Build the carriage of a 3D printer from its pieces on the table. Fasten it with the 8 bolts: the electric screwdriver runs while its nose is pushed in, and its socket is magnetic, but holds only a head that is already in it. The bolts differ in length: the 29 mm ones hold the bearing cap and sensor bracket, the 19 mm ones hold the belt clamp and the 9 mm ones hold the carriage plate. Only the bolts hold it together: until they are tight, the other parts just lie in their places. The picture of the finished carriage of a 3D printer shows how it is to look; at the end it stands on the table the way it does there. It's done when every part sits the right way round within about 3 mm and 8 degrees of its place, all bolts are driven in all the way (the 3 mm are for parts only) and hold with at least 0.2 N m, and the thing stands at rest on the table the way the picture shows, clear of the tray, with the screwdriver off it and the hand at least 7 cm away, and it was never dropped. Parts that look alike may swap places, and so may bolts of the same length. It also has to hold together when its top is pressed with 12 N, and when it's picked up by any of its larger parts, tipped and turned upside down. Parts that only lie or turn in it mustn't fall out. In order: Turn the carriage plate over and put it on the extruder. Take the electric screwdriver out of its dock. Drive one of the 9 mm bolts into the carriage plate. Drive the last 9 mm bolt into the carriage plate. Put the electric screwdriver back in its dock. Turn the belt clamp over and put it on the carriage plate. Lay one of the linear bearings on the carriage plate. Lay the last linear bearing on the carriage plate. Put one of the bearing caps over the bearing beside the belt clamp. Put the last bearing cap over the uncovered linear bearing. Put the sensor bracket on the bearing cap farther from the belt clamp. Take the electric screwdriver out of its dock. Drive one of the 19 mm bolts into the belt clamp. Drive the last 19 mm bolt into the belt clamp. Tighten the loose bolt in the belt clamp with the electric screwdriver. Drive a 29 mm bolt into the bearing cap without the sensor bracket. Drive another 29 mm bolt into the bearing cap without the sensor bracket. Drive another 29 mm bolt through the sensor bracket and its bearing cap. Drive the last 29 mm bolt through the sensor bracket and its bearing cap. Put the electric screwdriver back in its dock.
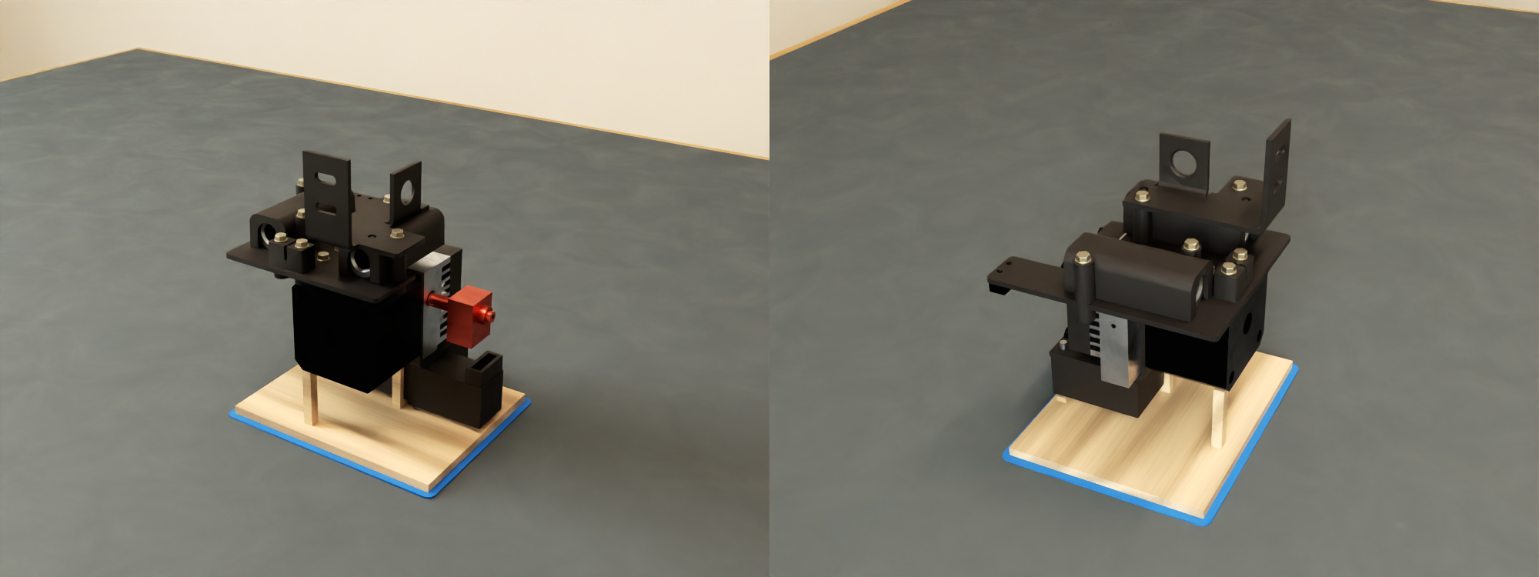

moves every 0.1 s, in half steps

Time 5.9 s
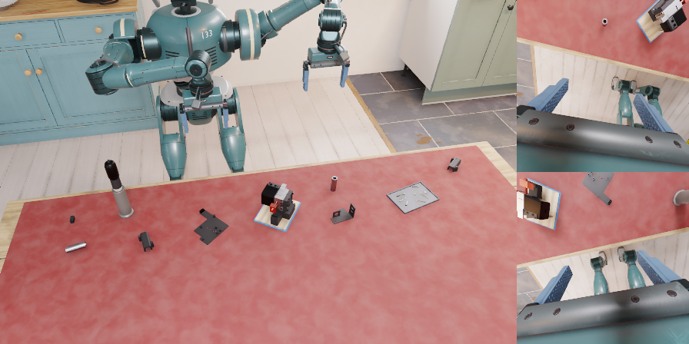C542 R459693510503600500402503481110e389654523 L554673538504600502402504483110e562624615

hold
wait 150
R500494500 L500494500
R500480500e500480500 L500480500e500480500
R500464500e500462500 L500464500e500462500
R500456500e500454500 L500456500e502454501
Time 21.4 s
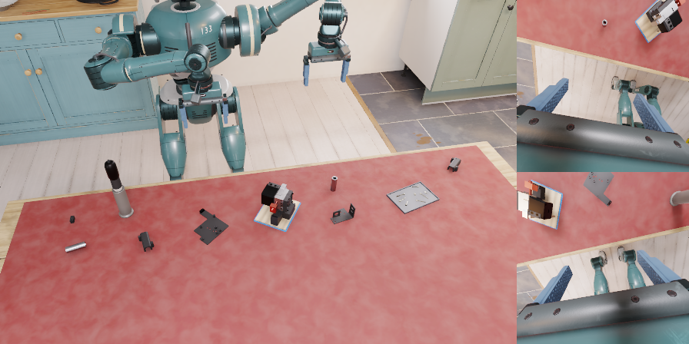C542 R459687510503600500402503481110e389650523 L554667538504600502402504483110e562620615

R500462500 L500462500e502460501
R500472500 L500474500
L500490500
hold
hold
hold
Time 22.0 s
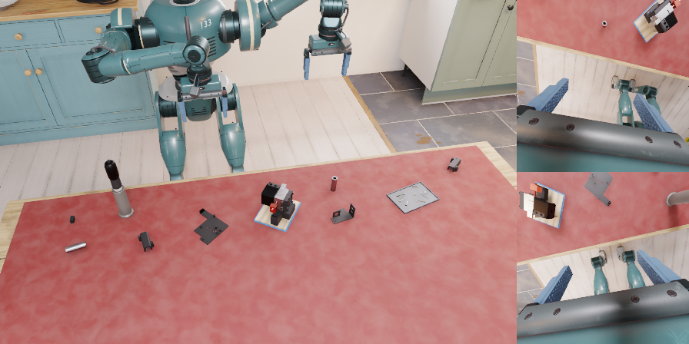C542 R459683510503600500402503481110e389644523 L554663538504600502402504483110e562615615

hold
hold
B502502500
B506507500
B512513500
B518519500
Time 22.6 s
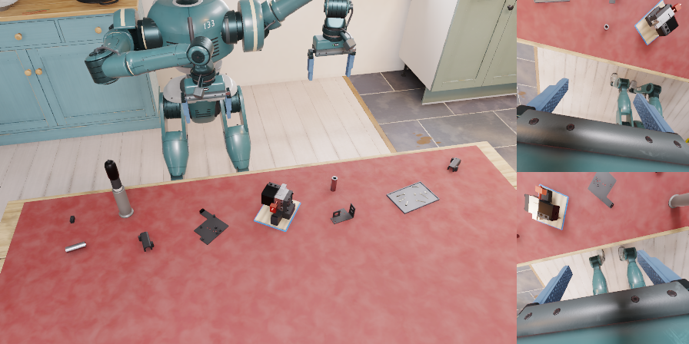C542 R463682507503600500402503481110e392644521 L558662535504600502402504483110e565614613

B523524500
B526528500
B529532500
B531534500
B532535500
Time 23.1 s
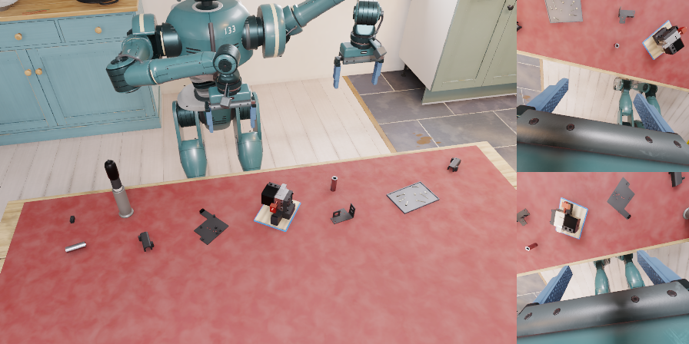C542 R482682494503600500402503481110e410644509 L577663523504600502402504483110e582614601

B533535500
B532534500
B530532500
B527529500
B523525500
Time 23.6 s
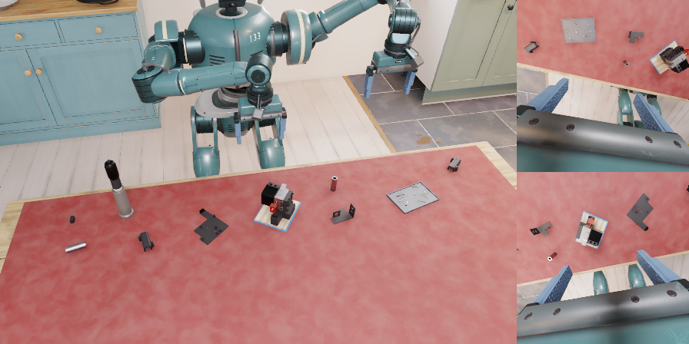C542 R502683481503600500402503481110e430644495 L597663509504600503402504483110e603614588

B518520500
B513514500
B508508500
hold
hold
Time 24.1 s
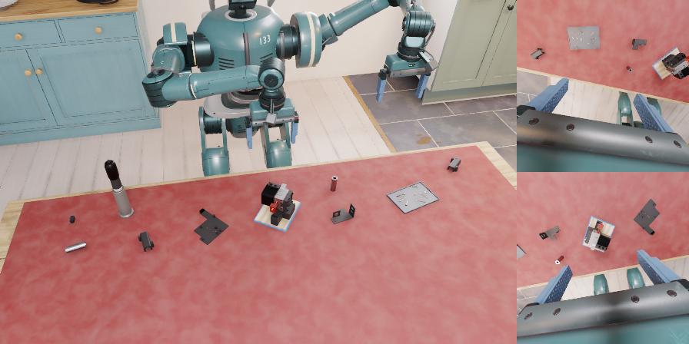C542 R508683477503600500402503481110e438644490 L603663505504600503402504483110e611615583

hold
hold
hold
hold
hold
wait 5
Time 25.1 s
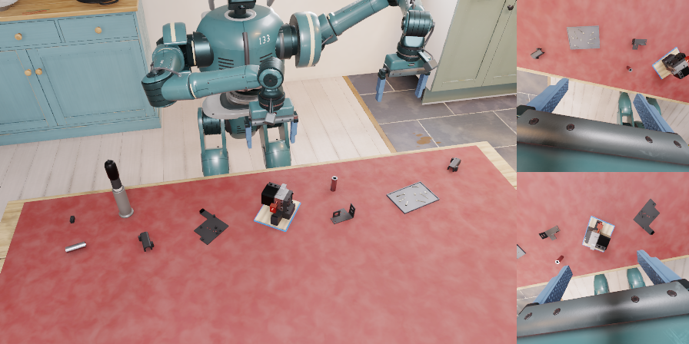C542 R508682477503600500402503481110e438644490 L603663506504600502402504483110e610614583

R491498497500502500500
R471490492500504500500e470480502
R450498487500512500500
R432526481500524500500e432502500
R426556477500532500500
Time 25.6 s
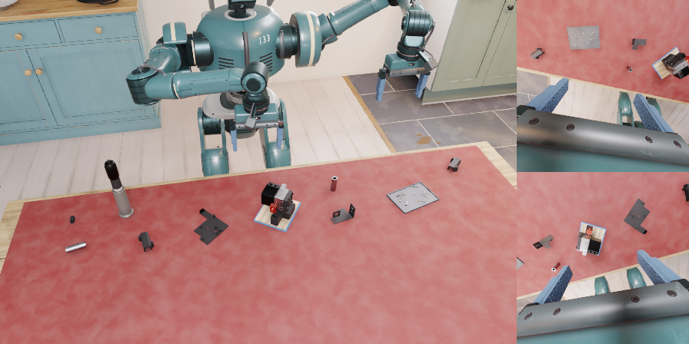C542 R496685474503600499400503494110e428642490 L603662506504600502402504483110e610614583

R429570478500534500500
R437578481502534501500
R441582482502536501500
R444584483500536500497
R446586486500534500500
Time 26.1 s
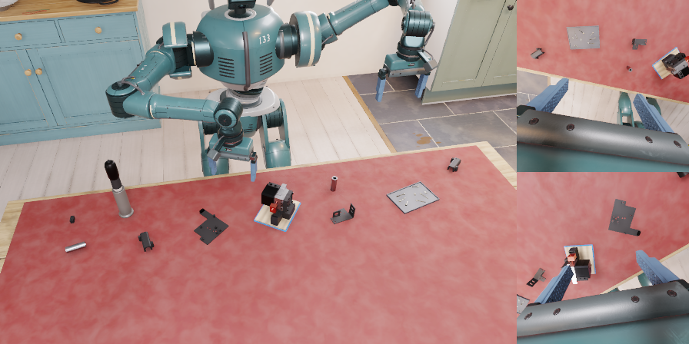C542 R480707470503600499404503527107e411653492 L603663506504600502402504483110e610614583

R450584485500532500500
R452586486500530500500
R456588487499530502500
R456592487499530502500
R460592486498526499500
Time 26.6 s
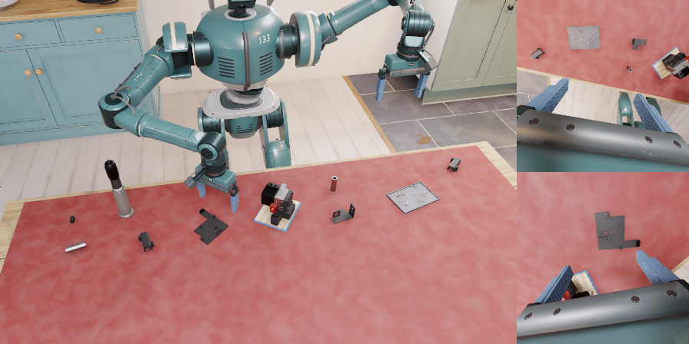C542 R467731466501600498415502553107e402664496 L603663506504600502402504483110e610614583

R460594488498524499500
R465582490500518500500
R475564493500510500500
R485542495
R494518498500502500503
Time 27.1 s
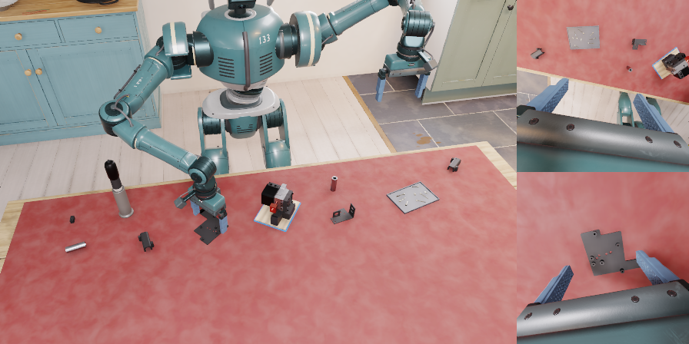C542 R461749465502600498422502562107e399673499 L603663506504600502402504483110e610614583

hold
R500500500500500500495
R500500500
hold
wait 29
R500500500500500500487
